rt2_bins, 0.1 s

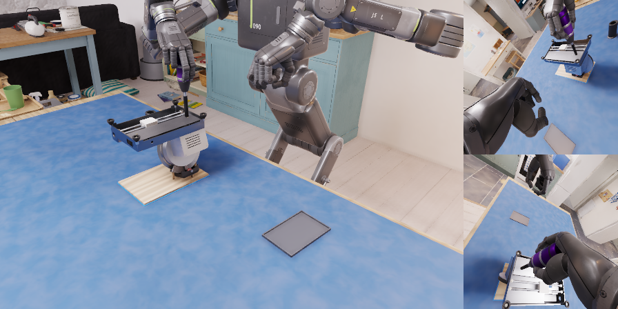R 447 33 314, -4 2 -100, 32 95 1, 27, tips 13 28 124, 25 69 125, 6 71 125, -10 43 56, -22 42 51. L 401 297 322, 0 0 -100, -82 57 0, 3, tips 18 -33 106, 18 -60 108, 7 -43 74, -10 -40 66, -22 -39 59. Base. Camera 1058 834 621, -62 -62 -49, -71 70 0

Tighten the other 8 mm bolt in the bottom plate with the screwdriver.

0 128 129 128 128 128 142 222 128 128 128 128 128 128 128 128 128 128 128 128 128 128 128 128 128 128 128 128 128 246 128 128 128 128 128 128 128 128 128 128 128 128 128 128 128 128 128 128
